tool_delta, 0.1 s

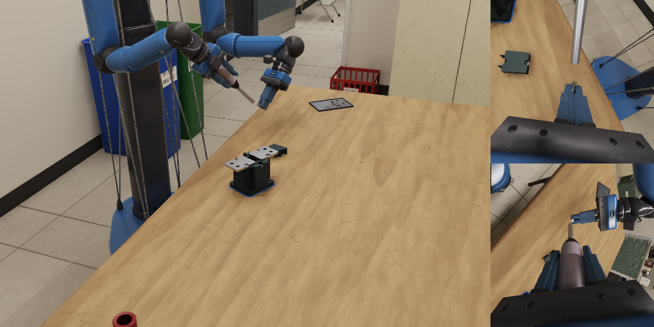R -58 508 1557, 61 70 36, 55 -71 45, 35. L 51 634 1656, -48 77 -42, -60 6 80, 3. Base. Camera 737, -1 46 89, 100 2 0

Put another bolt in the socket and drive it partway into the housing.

R501501505500500500491 L507499503499502492502 B500500500
